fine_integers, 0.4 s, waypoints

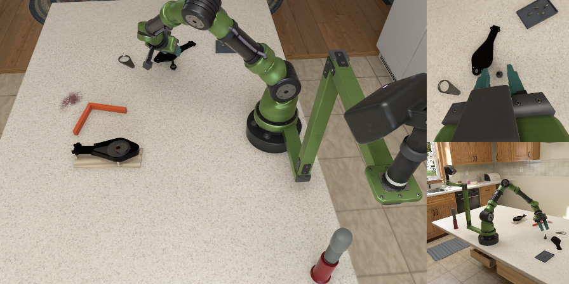R 311 -336 89, -26 -60 -76, -92 40 0, 40. Camera 249 765 891, -5 -64 -77, -100 8 0
31117,-33581,8918,13759,-20893,5046,4014

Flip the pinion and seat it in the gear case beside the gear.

30216,-35864,8580,12227,-21144,4850,4014
